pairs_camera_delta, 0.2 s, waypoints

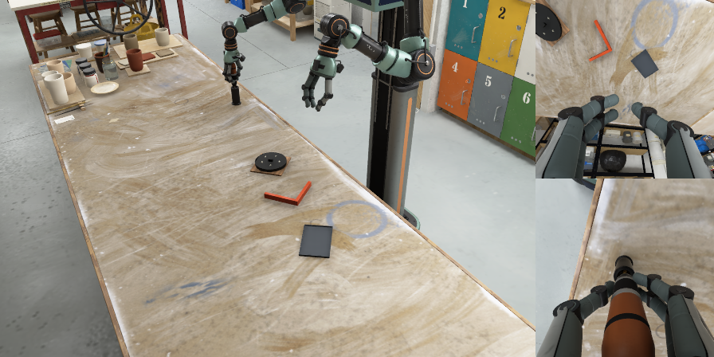R -162 -478 2431, 5 83 56, -62 46 -63, 22, tips 0 -20 146, 12 18 146, -12 19 147. L 144 -228 1551, -21 92 33, 60 39 -69, 17, tips 0 18 146, 12 -16 146, -12 -16 146. Base. Camera 1108, -6 -82 -57

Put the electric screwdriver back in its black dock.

R: position x=+1 y=+8 z=+6 rotation rx=+0.1 ry=-0.1 rz=+0.1 grip=-15 thumb thumb_x=+0 thumb_y=+26 thumb_z=-11 index index_x=+0 index_y=-19 index_z=-8 middle middle_x=+0 middle_y=-22 middle_z=-10 | L: position x=+1 y=+0 z=+0 grip=+1 thumb thumb_x=+0 thumb_y=+0 thumb_z=+0 index index_x=+0 index_y=+1 index_z=+0 middle middle_x=+0 middle_y=+0 middle_z=+0 | base forward=+0 left=+0 turn_left=+0.0
